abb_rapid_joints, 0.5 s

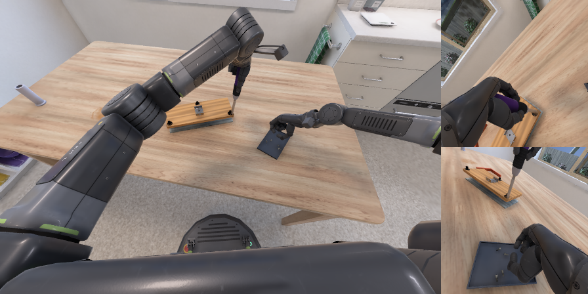R joints 97 66 -119 98 115 -25 -12, 482 -270 34, -13 28 -95, 87 49 2, 2, tips 17 35 106, 18 59 107, 6 43 74, -10 40 66, -22 39 60. L joints 86 -7 -64 61 41 -86 40, 601 -108 204, -2 11 -99, -96 29 5, 22, tips 18 -26 124, 23 -62 124, 6 -64 125, -10 -43 56, -22 -42 51. Torso joints 243. Base. Head -3 53. Camera 108 -7 556, 53 -3 -85, -6 -100 0
T_ROB_R: MoveAbsJ [96.7,65.7,-119.1,98.1,114.9,-25.1,-11.9], vmax, fine, tool0;
T_ROB_R: g_MoveTo 1.6;
T_ROB_R: Set_thumb [17.5,34.5,106.4];
T_ROB_R: Set_index [18.3,59.0,107.4];
T_ROB_R: Set_middle [6.1,43.3,74.3];
T_ROB_R: Set_ring [-9.6,40.4,66.3];
T_ROB_R: Set_little [-21.6,39.4,59.9];
T_ROB_L: MoveAbsJ [86.1,-7.0,-64.2,60.7,41.3,-86.0,39.5], vmax, fine, tool0;
T_ROB_L: g_MoveTo 21.8;
T_ROB_L: Set_thumb [17.7,-26.1,123.9];
T_ROB_L: Set_index [23.0,-61.7,124.4];
T_ROB_L: Set_middle [6.2,-64.1,125.1];
T_ROB_L: Set_ring [-10.2,-43.0,56.0];
T_ROB_L: Set_little [-22.0,-41.9,50.9];
Set_torso [242.5];
Set_base [0.0,0.0,0.0];
Set_head [-3.4,52.8];

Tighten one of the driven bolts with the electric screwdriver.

T_ROB_R: MoveAbsJ [96.6,65.7,-119.1,98.0,114.9,-25.1,-12.0], vmax, fine, tool0;
T_ROB_R: g_MoveTo 1.2;
T_ROB_R: Set_thumb [17.5,34.6,106.4];
T_ROB_R: Set_index [18.1,59.1,107.3];
T_ROB_R: Set_middle [6.1,43.2,74.3];
T_ROB_R: Set_ring [-9.7,40.2,65.7];
T_ROB_R: Set_little [-21.5,39.4,59.5];
T_ROB_L: MoveAbsJ [89.9,-7.6,-75.1,64.8,42.1,-85.8,47.1], vmax, fine, tool0;
T_ROB_L: g_MoveTo 6.8;
T_ROB_L: Set_thumb [16.9,-49.2,116.7];
T_ROB_L: Set_index [21.4,-52.2,121.3];
T_ROB_L: Set_middle [5.5,-51.7,119.8];
T_ROB_L: Set_ring [-10.1,-42.7,55.9];
T_ROB_L: Set_little [-21.4,-41.2,51.2];
